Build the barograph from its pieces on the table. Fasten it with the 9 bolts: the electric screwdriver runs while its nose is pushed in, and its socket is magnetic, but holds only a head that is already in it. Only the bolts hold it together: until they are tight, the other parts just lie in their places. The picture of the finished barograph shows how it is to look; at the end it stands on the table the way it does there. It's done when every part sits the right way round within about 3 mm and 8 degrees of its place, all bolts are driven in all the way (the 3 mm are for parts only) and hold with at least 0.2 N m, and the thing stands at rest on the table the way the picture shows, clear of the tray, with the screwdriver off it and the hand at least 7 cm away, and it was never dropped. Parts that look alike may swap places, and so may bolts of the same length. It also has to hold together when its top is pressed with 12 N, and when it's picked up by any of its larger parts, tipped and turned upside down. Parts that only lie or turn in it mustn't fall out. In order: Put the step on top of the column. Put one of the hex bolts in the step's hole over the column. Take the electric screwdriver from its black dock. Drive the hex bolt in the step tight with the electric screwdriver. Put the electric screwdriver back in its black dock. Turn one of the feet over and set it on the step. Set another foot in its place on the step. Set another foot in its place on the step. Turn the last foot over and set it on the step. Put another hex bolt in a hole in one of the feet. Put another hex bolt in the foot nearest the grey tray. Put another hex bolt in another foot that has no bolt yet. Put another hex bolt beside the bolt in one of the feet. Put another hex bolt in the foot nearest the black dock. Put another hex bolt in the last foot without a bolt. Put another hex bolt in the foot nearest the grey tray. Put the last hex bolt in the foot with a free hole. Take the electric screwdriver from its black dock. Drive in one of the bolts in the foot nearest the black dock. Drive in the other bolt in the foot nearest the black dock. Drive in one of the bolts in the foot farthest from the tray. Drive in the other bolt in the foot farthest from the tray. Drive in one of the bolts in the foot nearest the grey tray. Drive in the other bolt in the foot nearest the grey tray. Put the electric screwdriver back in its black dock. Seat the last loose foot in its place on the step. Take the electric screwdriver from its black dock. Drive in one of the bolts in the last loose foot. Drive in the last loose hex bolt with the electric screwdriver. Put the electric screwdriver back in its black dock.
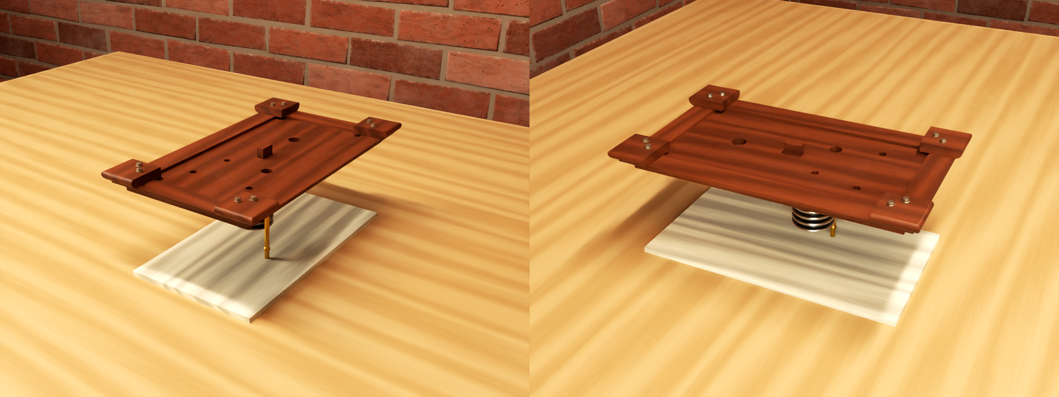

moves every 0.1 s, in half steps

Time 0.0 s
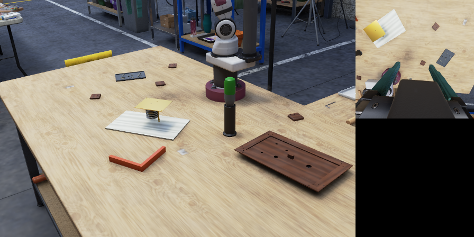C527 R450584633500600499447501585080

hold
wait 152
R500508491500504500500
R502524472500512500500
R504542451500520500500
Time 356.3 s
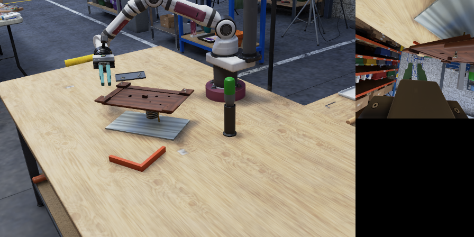C527 R425632576515540409597511521012

R504506606528508533500
R504506610530506532500
R506508609532504528500
R507508611533502526500
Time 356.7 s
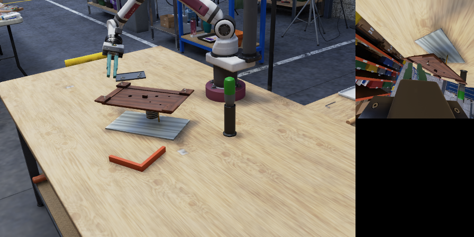C527 R427633599498559419594529520012

R506508614535500525500
R509510614537500519500
R513512614538498517500
R513518614539496514500
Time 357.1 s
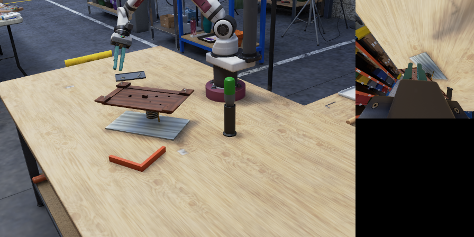C527 R429635624487576437588538528012

R513524614537496511500
R511526615537496506500
R510530612536496504500
R512534608537494502500
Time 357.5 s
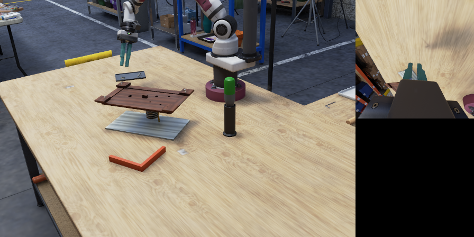C527 R432640648483589458585535540012

R516536606535494498500
R516540606533492494500
R515542605532492493500
R514546607531492491500
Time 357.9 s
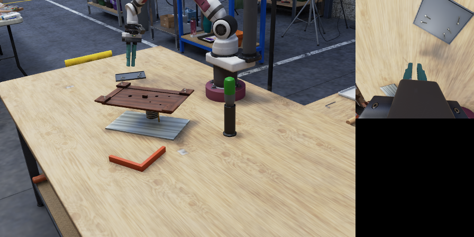C527 R435649671488597478583522551012

R512546608529492487500
R510546609529492486500
R510544605528492484500
R510540591523492484500
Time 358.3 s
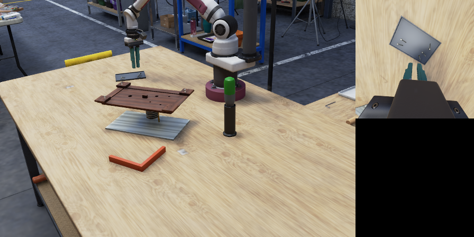C527 R438659694500600496581503559012

R512536577519494484500
R510534555512496489500
R504536529508498494500
R501528511
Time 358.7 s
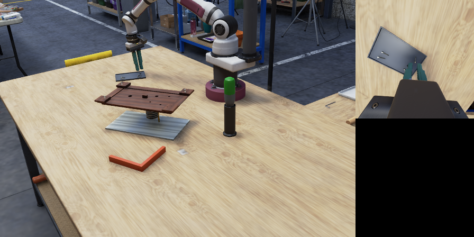C527 R440666705508600505578490561012

R499512503
hold
hold
hold
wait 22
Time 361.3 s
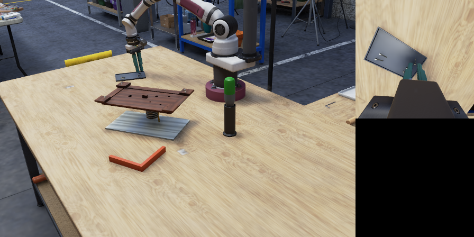C527 R440668706508599506578490561012

R500502500500502500500
R502506499500506500500
R504510498500508500500
R504512498500506500500
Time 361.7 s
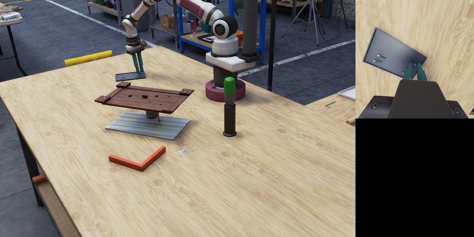C527 R441669706509599506581490558012

R502512499
R500510500
R500508500
hold
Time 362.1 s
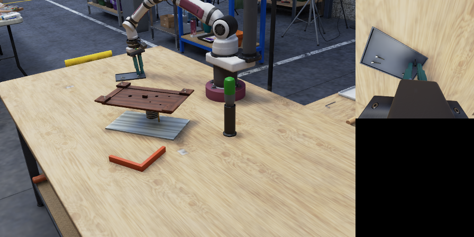C527 R441671706509599506581490558012

hold
R500502500500500500488
hold
hold
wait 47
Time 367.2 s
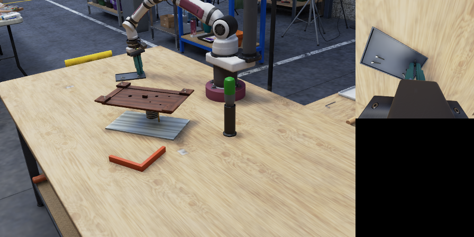C527 R441671706509599506581490558006

R500490500
R497474499
R495464487497502504500
R493462472495502507500
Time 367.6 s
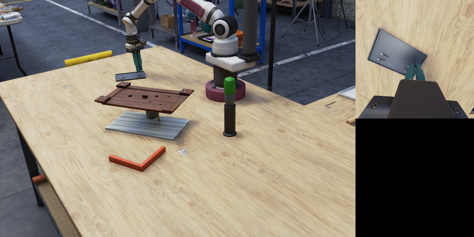C527 R440665704507600505582492557006

R490460449488504511500
R489458425481508516500
R487458408476508519500
R482458399473508518500
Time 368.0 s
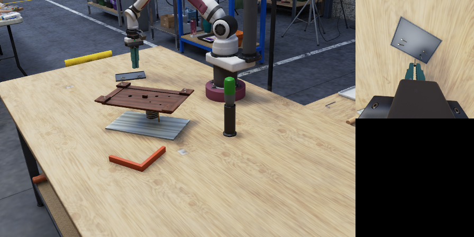C527 R437656687494600492585509553006

R483454396470508515500
R487450395466508513500
R486452393465508511500
R485456391463508507500
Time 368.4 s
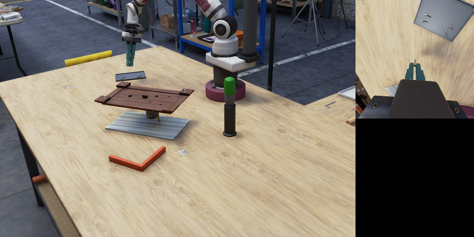C527 R434646664484594471586528543006

R482462390462506504500
R483466392461506502500
R483470392459506498500
R484472394458504497500
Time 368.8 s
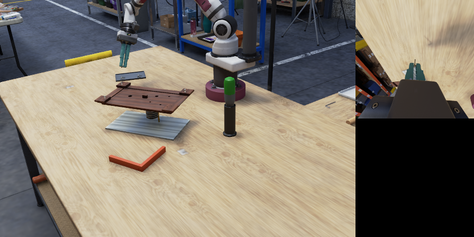C527 R430639641482583447588538529006

R486474393458502492500
R488478392458502488500
R489482389456500484500
R490490391457498481500
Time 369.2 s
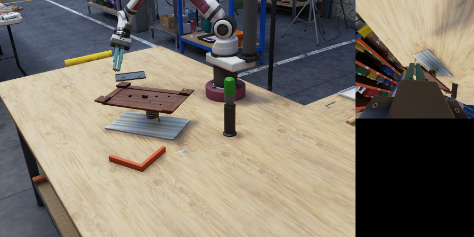C527 R427635617489565425592536517006

R489492389460496478500
R487488386461496475500
R490486388461494472500
R499488395462492470500
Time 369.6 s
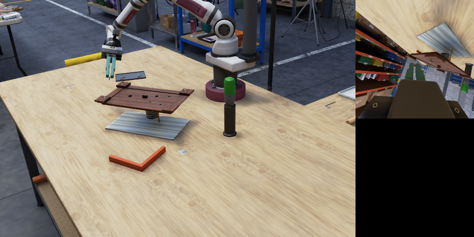C527 R425632593504542410597522514006

R499488397465490466500
R497492396466488464500
R495496406471488465500
R495500424477490472500
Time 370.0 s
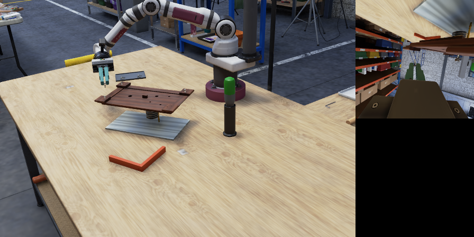C527 R424630572521519404598500521006

R495510451486494480500
R496522475492498488500
R500520491
R499510498
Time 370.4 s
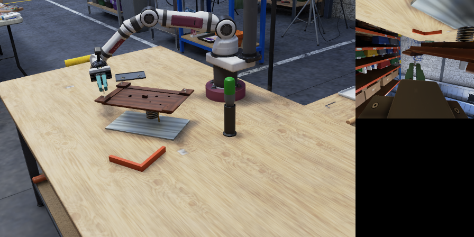C527 R423634567524511404597495523006

hold
hold
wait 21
R501502497
R500506496
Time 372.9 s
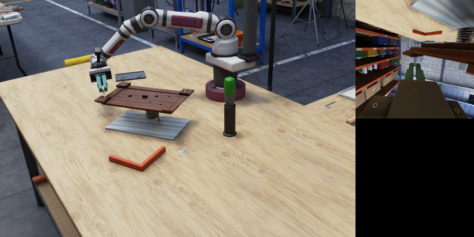C527 R423634567524512404597495523006

R499506498
R500506500
R500506500
R499504498
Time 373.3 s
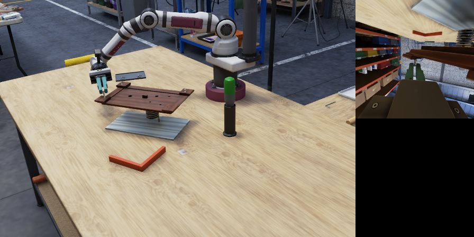C527 R423635567524512404597495523006

R499504498
hold
R500504500
R503506501
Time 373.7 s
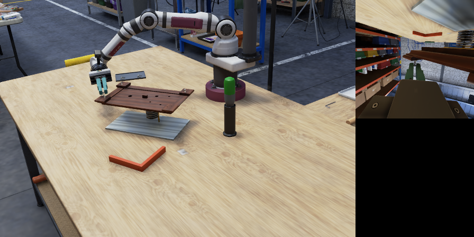C527 R423636567524512404597495523006

hold
hold
hold
hold
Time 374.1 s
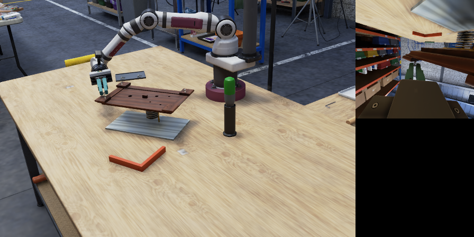C527 R423637567524512404597495523006

hold
hold
hold
hold
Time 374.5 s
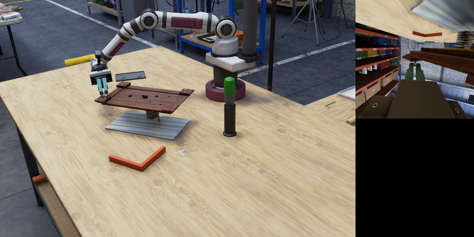C527 R423637567524512404597495523006

hold
hold
hold
hold
hold
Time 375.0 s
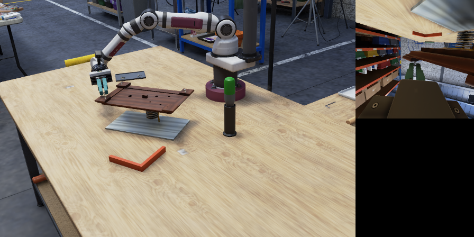C527 R423637567524512404597495523006

hold
R498506501
R499512503
hold
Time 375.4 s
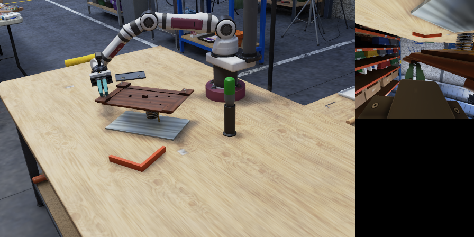C527 R423638567524512404597495523006

R500502500500500500514
R500500500500500500506
hold
hold
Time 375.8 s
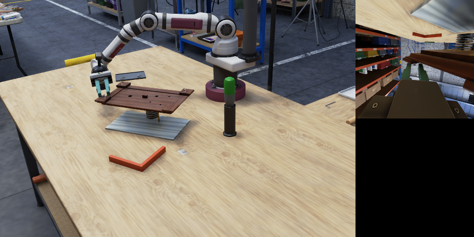C527 R423638567524511403597495523019

hold
hold
hold
hold
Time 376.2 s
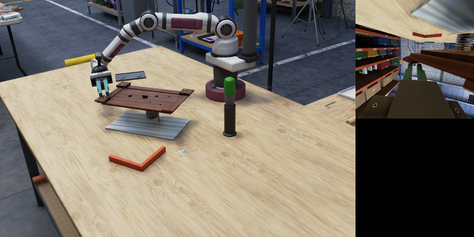C527 R423638567524511403597495523012

hold
hold
hold
hold
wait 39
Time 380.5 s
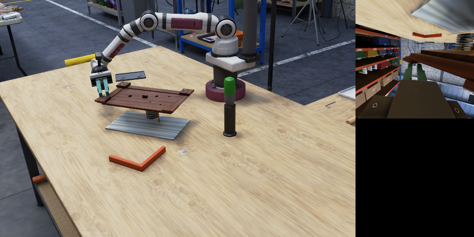C527 R423638567524511403597495523012

R500496500
R498484505
R497474513
R497478529507504501500
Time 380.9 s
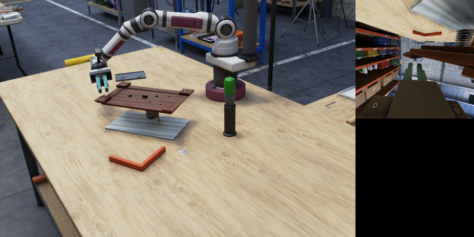C527 R423635569523512403597494523012

R493492548515508499500
R490508573524512499500
R489520593533516499504
R487526603537520497500
